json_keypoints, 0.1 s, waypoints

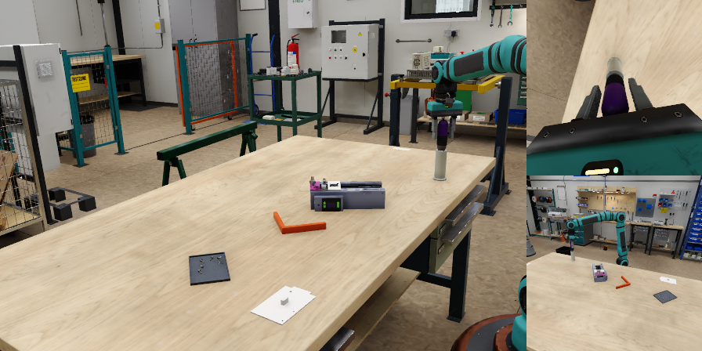R 426 -528 926, 0 0 -100, 87 50 0, 50. Base. Camera 182 1325 1361, 45 -84 -30, -89 -45 -5
{"arm": {"points": [426.0, -527.8, 1045.6, 396.2, -545.3, 925.6, 456.5, -510.7, 925.7]}, "base": [0.0, 0.0, 0.000]}

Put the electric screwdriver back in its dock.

{"arm": {"points": [425.5, -528.1, 1045.8, 390.8, -548.4, 925.5, 461.7, -507.4, 926.0]}, "base": [0.2, 0.3, 0.000]}
